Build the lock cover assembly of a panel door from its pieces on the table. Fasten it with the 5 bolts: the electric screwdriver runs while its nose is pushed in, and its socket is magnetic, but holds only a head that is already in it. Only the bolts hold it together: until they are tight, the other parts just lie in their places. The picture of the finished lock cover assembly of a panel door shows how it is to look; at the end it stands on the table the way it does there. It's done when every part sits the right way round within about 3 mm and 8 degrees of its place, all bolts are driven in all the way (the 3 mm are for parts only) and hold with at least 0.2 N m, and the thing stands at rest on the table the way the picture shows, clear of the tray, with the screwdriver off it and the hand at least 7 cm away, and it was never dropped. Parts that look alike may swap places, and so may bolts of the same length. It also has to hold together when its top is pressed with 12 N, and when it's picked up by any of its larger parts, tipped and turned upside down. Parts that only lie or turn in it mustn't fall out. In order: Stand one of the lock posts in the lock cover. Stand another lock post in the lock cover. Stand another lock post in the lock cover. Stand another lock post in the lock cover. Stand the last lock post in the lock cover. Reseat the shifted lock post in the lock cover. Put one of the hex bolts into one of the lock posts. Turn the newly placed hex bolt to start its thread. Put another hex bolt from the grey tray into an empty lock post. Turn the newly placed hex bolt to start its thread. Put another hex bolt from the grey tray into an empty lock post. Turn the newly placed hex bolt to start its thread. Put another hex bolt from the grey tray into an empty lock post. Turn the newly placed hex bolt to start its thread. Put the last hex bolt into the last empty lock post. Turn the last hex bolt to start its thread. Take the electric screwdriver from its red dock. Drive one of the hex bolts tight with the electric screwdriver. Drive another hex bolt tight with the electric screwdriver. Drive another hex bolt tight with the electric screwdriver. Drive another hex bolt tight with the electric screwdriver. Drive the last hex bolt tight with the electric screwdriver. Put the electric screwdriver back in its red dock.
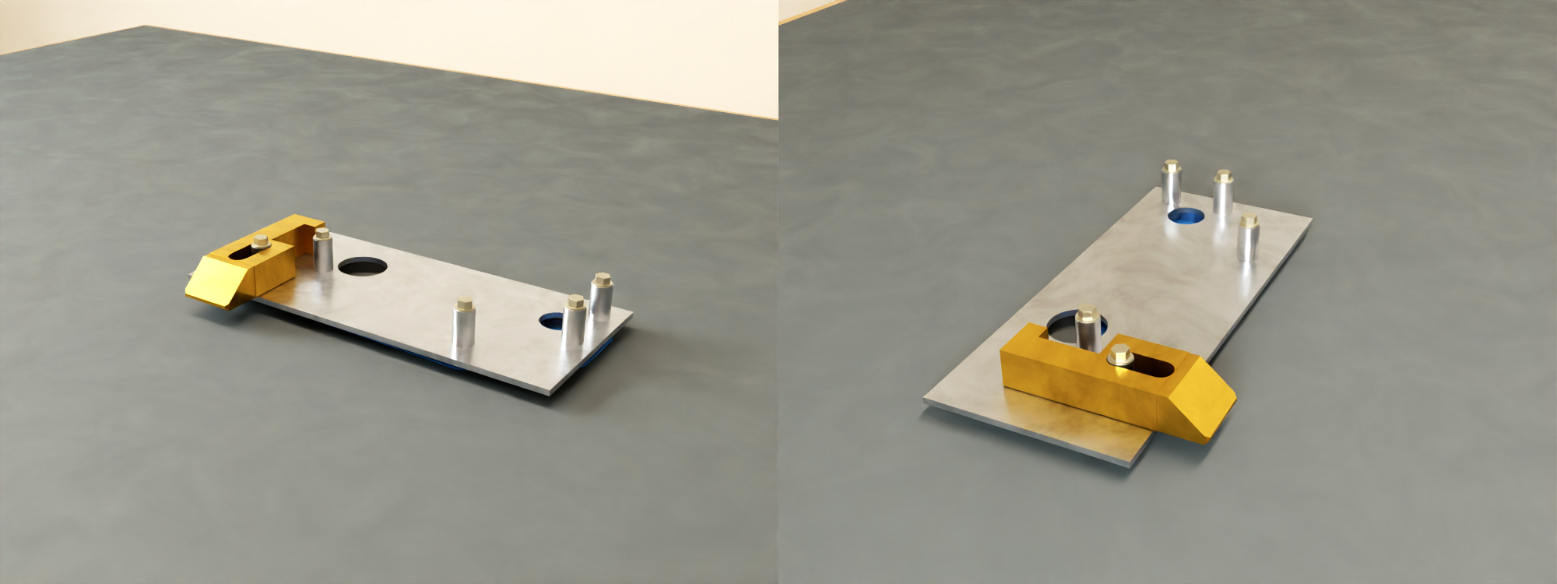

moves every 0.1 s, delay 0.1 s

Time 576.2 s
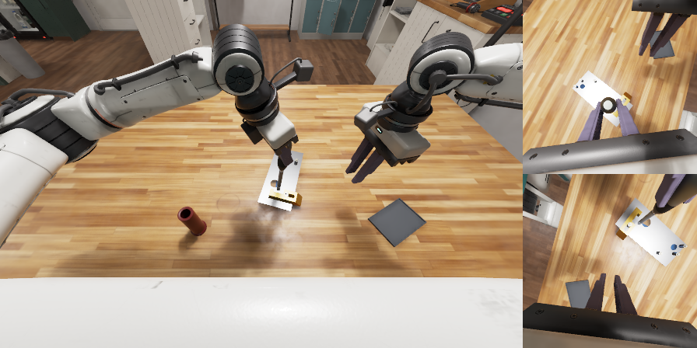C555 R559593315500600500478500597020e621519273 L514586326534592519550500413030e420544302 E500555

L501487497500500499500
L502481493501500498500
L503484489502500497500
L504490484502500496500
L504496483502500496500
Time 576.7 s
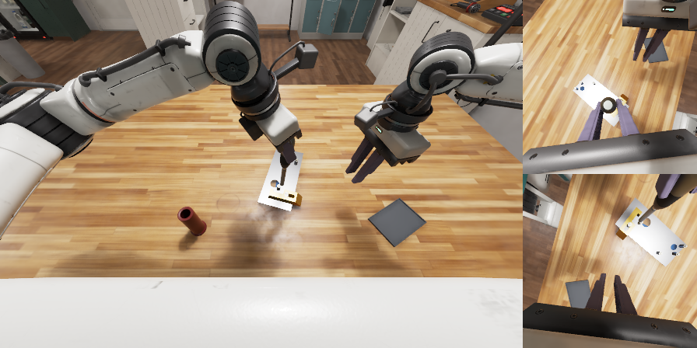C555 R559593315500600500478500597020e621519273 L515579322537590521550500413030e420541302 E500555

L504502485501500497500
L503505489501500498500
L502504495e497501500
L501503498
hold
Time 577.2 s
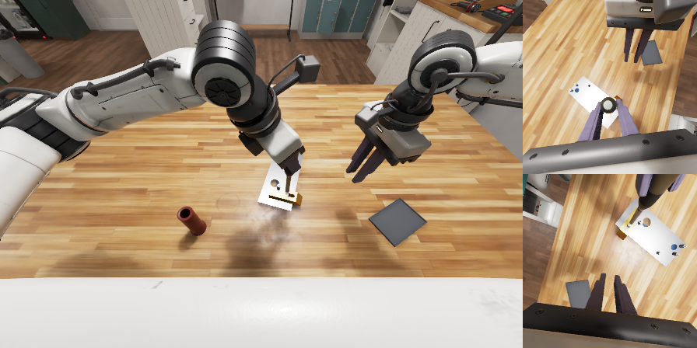C555 R559592315500600500478500597020e621519273 L516580316541588523550500413030e418542302 E500555

hold
hold
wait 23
L499501500
L499502500
L499503500
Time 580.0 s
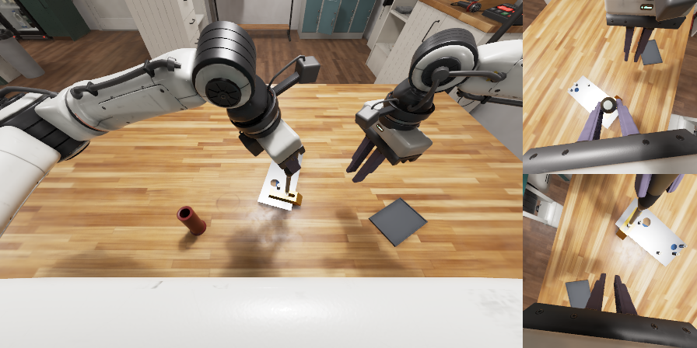C555 R559592315500600500478500597020e621519273 L516581316541588523550500413030e418542302 E500555

L499504500
L500504499
L500503499
L500503500
L500503500
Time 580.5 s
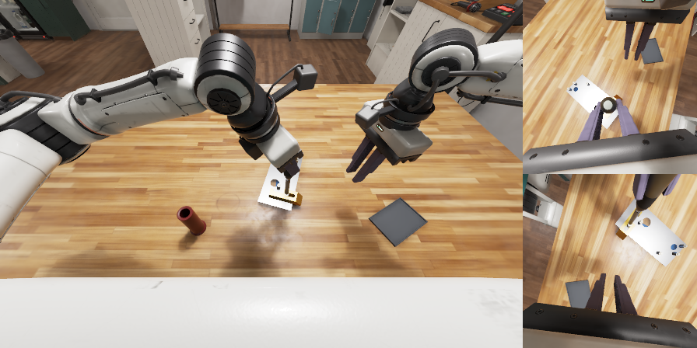C555 R559592315500600500478500597020e621519273 L516583316541588523550500413030e417544302 E500555

L500505500
L500505500
L500505500
L500505500
L501504501498500502500
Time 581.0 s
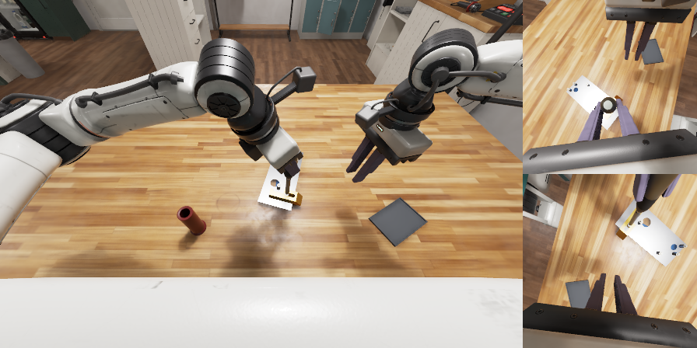C555 R559592315500600500478500597020e621519273 L516584316541588524550500413030e417544302 E500555

L504502502498500503500
L504503502498500503500
L504503502498500503500
L504502502499500503500
L504502502499500503500
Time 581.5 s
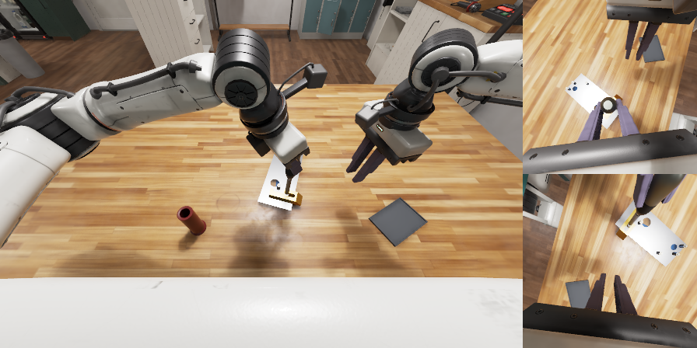C555 R559592315500600500478500597020e621519273 L518584317537591521550500413030e422543303 E500555

L503503502499500502500
L502504501
hold
L500504500
hold
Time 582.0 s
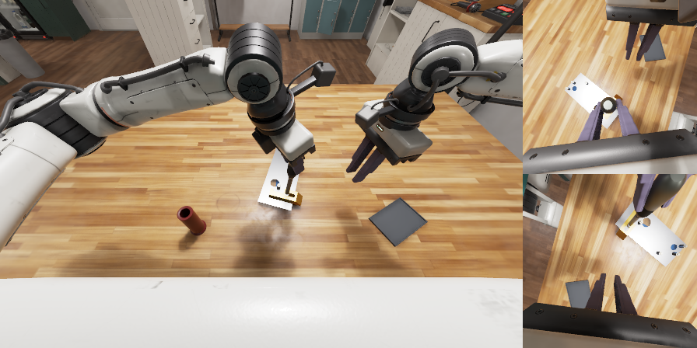C555 R559592315500600500478500597020e621519273 L519584318534592520550500413030e425542304 E500555

L501504500
L501504500
hold
L500504501
hold
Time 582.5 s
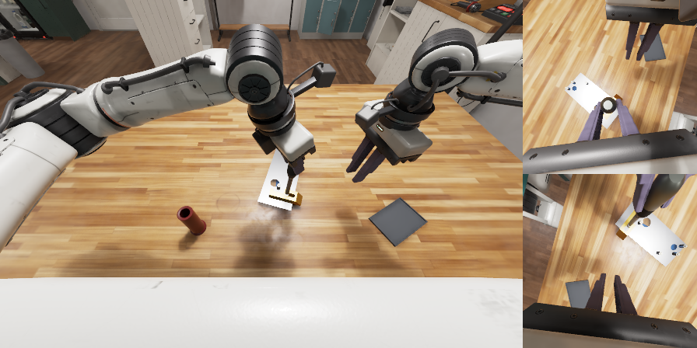C555 R559592315500600500478500597020e621519273 L519584318534592520550500413030e425542304 E500555

hold
hold
L500504500
hold
L500504500
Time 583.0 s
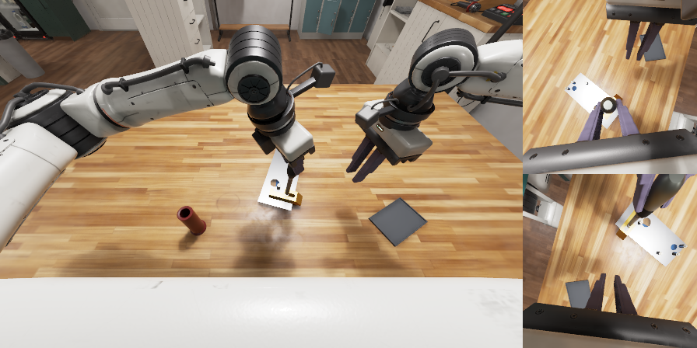C555 R559592315500600500478500597020e621519273 L519584318534592520550500413030e425542304 E500555

hold
L500505501
hold
hold
L500504500
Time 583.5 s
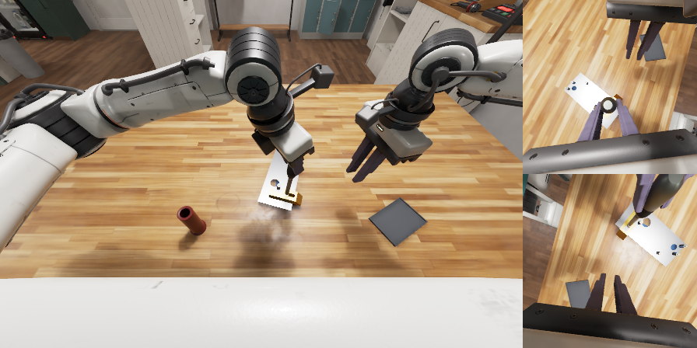C555 R559592315500600500478500597020e621519273 L519585318535592520550500413030e424542304 E500555

hold
hold
L500504501
hold
L500504501
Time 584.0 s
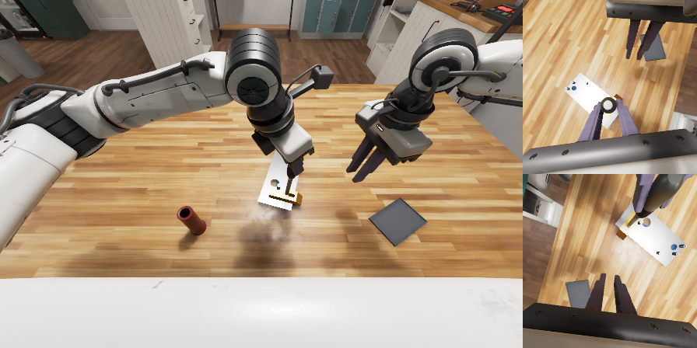C555 R559592315500600500478500597020e621519273 L519585318535592520550500413030e424542304 E500555

hold
L500504500
hold
L500504501
L500504501
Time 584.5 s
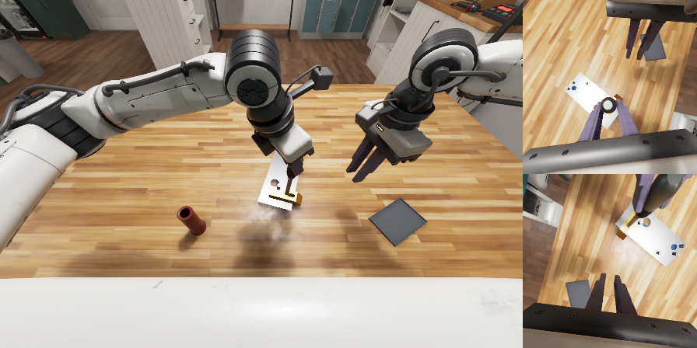C555 R559592315500600500478500597020e621519273 L519585318535592520550500413030e424543303 E500555

hold
L500504500
hold
hold
L500504500
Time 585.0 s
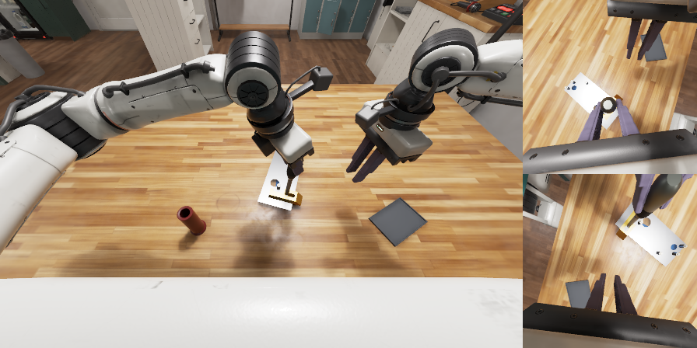C555 R559592315500600500478500597020e621519273 L519586318535592520551500414030e424543303 E500555

hold
hold
hold
hold
hold
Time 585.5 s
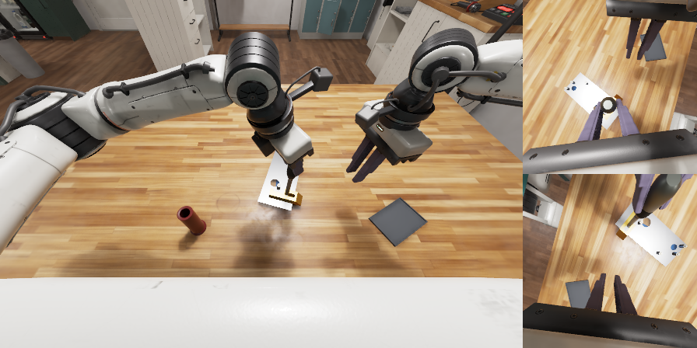C555 R559592315500600500478500597020e621519273 L519586318535592520550500413030e424543303 E500555

hold
hold
hold
hold
hold
